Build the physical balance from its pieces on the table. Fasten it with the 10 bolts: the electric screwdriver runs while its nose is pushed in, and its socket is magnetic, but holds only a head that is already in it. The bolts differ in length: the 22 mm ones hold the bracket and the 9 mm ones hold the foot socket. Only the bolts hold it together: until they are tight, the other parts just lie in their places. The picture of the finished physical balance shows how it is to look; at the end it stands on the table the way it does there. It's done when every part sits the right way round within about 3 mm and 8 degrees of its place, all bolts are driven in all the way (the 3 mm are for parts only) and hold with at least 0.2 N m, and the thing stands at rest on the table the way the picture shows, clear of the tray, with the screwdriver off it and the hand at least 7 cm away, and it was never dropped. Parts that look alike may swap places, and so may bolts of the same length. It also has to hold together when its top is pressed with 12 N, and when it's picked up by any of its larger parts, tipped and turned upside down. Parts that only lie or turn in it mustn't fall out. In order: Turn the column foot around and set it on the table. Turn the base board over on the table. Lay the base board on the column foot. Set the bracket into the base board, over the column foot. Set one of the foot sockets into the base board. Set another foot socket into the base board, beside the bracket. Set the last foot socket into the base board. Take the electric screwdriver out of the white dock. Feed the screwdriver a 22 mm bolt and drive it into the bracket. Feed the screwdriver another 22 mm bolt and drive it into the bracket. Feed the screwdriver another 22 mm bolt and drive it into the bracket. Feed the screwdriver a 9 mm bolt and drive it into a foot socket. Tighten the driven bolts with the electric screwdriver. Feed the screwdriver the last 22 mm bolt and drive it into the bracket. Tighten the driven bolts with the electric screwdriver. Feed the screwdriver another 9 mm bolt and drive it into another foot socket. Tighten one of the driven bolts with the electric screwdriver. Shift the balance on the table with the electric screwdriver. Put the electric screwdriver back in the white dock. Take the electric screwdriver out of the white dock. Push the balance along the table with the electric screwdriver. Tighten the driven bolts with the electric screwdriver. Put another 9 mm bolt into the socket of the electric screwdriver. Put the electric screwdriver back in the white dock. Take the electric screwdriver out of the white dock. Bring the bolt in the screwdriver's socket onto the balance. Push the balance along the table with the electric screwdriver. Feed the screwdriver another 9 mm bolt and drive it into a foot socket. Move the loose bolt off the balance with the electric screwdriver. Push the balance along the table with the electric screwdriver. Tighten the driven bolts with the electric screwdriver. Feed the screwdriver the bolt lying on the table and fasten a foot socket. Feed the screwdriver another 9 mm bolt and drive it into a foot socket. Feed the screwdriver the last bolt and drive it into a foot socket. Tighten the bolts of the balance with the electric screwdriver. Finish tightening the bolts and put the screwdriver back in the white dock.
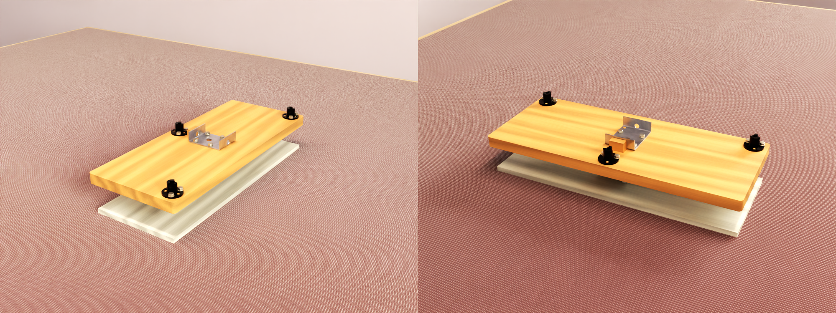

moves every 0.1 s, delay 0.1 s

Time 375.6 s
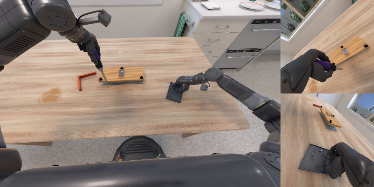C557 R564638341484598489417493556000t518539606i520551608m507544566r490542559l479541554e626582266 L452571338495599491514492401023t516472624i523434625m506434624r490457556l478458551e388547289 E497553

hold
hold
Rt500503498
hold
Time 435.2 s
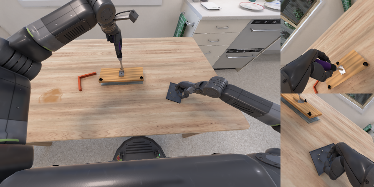C557 R562633330483598491473504596001t518535606i518559608m506543574r490540566l478539560e632576254 L472579368495599492501492400023t517472624i524434625m506434624r490457556l478458551e410547304 E497553

hold
hold
Lm499510496
hold
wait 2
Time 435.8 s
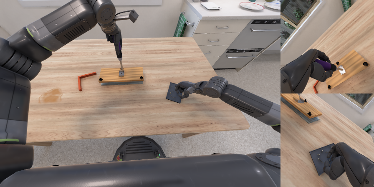C557 R562633330483598491473504596001t518535606i518559608m506543574r490540566l478539560e632576254 L472579368495599492501492400023t516472624i524434625m506434624r490457556l478458551e410547304 E497553

hold
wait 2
Lt500479493
L499500499
L499501499
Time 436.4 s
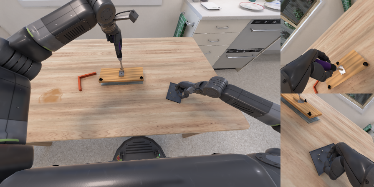C557 R562633330483598491473504596001t518535606i518559608m506543574r490540566l478539560e632576254 L472579368495599492501492400023t516472624i523434625m506434624r490457556l478458551e410547304 E497553

L499503499
L499504499
L499505499
L499504500
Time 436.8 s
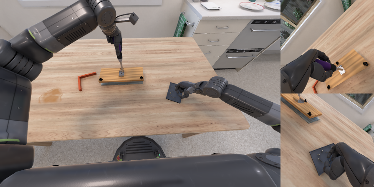C557 R562633330483598491473504596001t518535606i518559608m506543574r490540566l478539560e632576254 L472581368495599491501491400023t516472624i523434625m506434624r490457556l478458551e410548304 E497553

L499503500
hold
L499500499
hold
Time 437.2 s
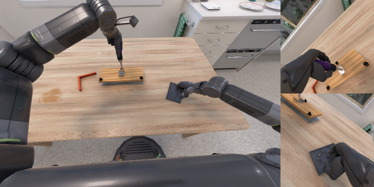C557 R562633330483598491473504596001t518535606i518559608m506543574r490540566l478539560e632576254 L472583369495600492501492400023t516472624i523434625m506434624r490457556l478458551e410550304 E497553

hold
hold
hold
hold
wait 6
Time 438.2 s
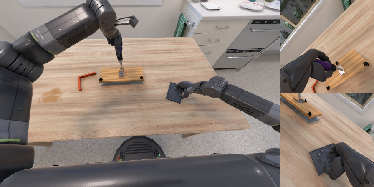C557 R562633330483598491473504596001t518535606i518559608m506543574r490540566l478539560e632576254 L472583369495599492501492400023t516472624i523434625m506434624r490457556l478458551e410550304 E497553

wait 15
Lt500479493
hold
L498499499
L498500498
L498501498
L499500498
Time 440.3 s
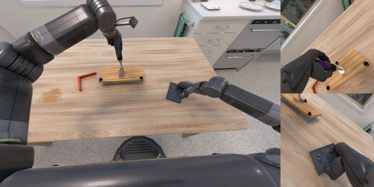C557 R562633330483598491473504596001t518535606i518559608m506543574r490540566l478539560e632576254 L471584369495600492501492400023t516472624i523434625m506434624r490457556l478458551e410550304 E497553

L499500499
L499500499
hold
hold
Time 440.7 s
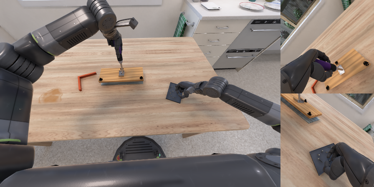C557 R562633330483598491473504596001t518535606i518559608m506543574r490540566l478539560e632576254 L471585368495600492501492400023t516472624i523434625m506434624r490457556l478458551e409550304 E497553

hold
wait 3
Lm501509496
L499499499
L500501499
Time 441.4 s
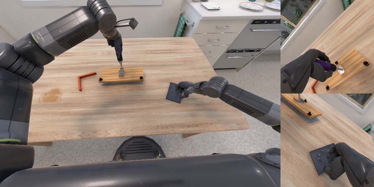C557 R562633330483598491473504596001t518535606i518559608m506543574r490540566l478539560e632576254 L471585368495600492501492400023t516472624i523434625m506434624r490457556l478458551e409550304 E497553

L500503499
L500503499
L499503499
L499503499
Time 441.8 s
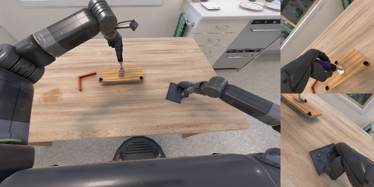C557 R562633330483598491473504596001t518535606i518559608m506543574r490540566l478539560e632576254 L471586369495599491501492400023t516472624i524434625m507434624r490457556l478458551e409552304 E497553

L499502499
L499503499m499509497
hold
L499498499
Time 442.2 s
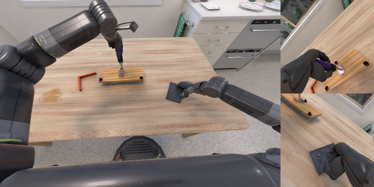C557 R562633330483598491473504596001t518535606i518559608m506543574r490540566l478539560e632576255 L471587369495600492501492400023t516472624i524434625m507434624r490457556l478458551e409552304 E497553

hold
L499499499
hold
Lt501479493
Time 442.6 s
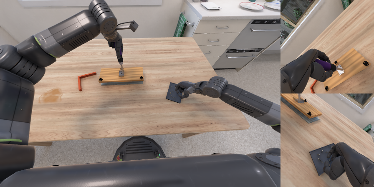C557 R562633330483598491473504596001t518535606i518559608m506543574r490540566l478539560e632576254 L472587369495600492501492400023t516472624i524434625m506434624r490457556l478458551e409552304 E497553

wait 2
L499500499t501474490i498513496m500512495
L499502499t502472489i498514496m500513495
L499505499t502469488i498517495m500516494
L499506499
L499506499t502468487
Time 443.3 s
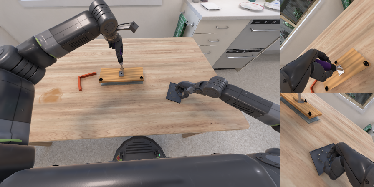C557 R562633330483598491473504596001t518535606i518559608m506543574r490540566l478539560e632576255 L471588369495600492501492400022t516472624i524435625m507434624r490457556l478458551e409552304 E497553

L499507498
L499507498
L499507498t503468487
L499508499
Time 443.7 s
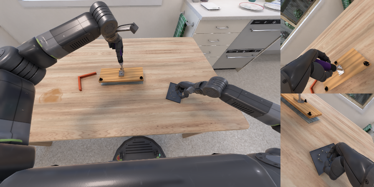C557 R562633330483598491473504596001t518535606i518559608m506543574r490540566l478539560e632577255 L471588369495600493501493400022t516472624i524435625m507434624r490457556l478458551e409553304 E497553

L499509499
hold
hold
hold
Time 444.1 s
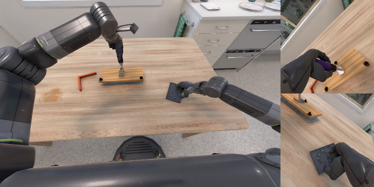C557 R562633330483598491473504596001t518535606i518559608m506543574r490540566l478539560e632577255 L471588369495600493501493400022t516472624i524435625m507434624r490457556l478458551e409553304 E497553

L499509498
hold
Lt504468487
L498510499
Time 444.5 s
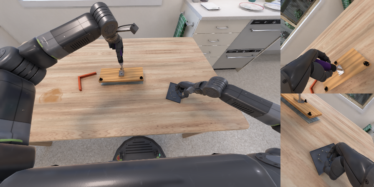C557 R562633330483598491473504596001t518535606i518559608m506543574r490540566l478539560e632577255 L472588369495600493501493400022t516472624i524435625m507434624r490457556l478458551e409553304 E497553

hold
hold
hold
hold
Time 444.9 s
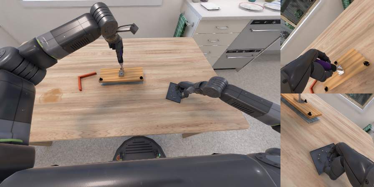C557 R562633330483598491473504596001t518535606i518559608m506543574r490540566l478539560e632577255 L471589369495600493501493400022t516472624i524435625m507435624r490457556l478458551e409553304 E497553

hold
hold
hold
hold
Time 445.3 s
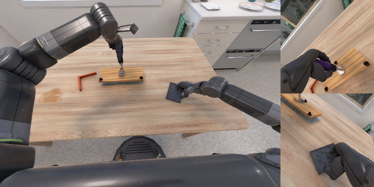C557 R562633330483598491473504596001t518535606i518559608m506543574r490540566l478539560e632577255 L471589369495600493501493400022t516472624i524435625m507435624r490457556l478458551e409553304 E497553

hold
L499509499
L499510499
hold
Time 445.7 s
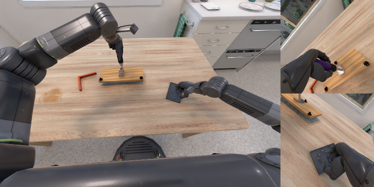C557 R562633330483598491473504596001t518535606i518559608m506543574r490540566l478539560e632577255 L471589369495600493501493400022t516472624i524435625m507435624r490457556l478458551e409553304 E497553

hold
L499509498
hold
hold
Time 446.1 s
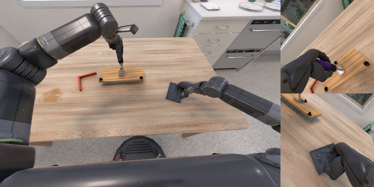C557 R562633330483598491473504596001t518535606i518559608m506543574r490540566l478539560e632577255 L472589369495600493501493400022t516472624i524435625m507435624r490457556l478458551e409553304 E497553

L499510499499500500500t504468487
hold
hold
hold
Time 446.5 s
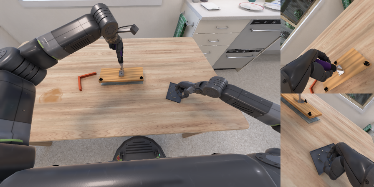C557 R562633330483598491473504596001t518535606i518559608m506543574r490540566l478539560e632577255 L472589369494600493501493400022t517472624i524435625m507435624r490457556l478458551e409553304 E497553

hold
hold
hold
Lm499514495
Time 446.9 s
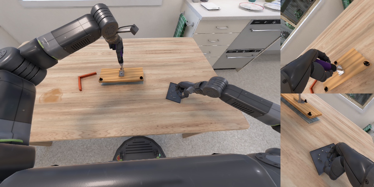C557 R562633330483598491473504596001t518535606i518559608m506543574r490540566l478539560e632577255 L472589369494600493501493400022t517472624i524435625m507435624r490457556l478458551e409553304 E497553

hold
hold
hold
L498510499
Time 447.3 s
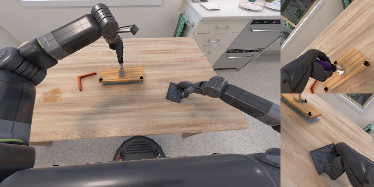C557 R562633330483598491473504596001t518535606i518559608m506543574r490540566l478539560e632576255 L472589369494600493501493400022t517472624i524435625m507435624r490457556l478458551e409553304 E497553

hold
hold
L499509499
hold
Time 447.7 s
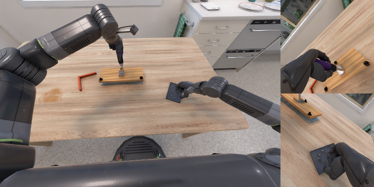C557 R562633330483598491473504596001t518535606i518559608m506543574r490540566l478539560e632577255 L471589369494600493501493400022t517472624i524435625m507435624r490457556l478458551e409554304 E497553

hold
L499509498
L499510498
hold
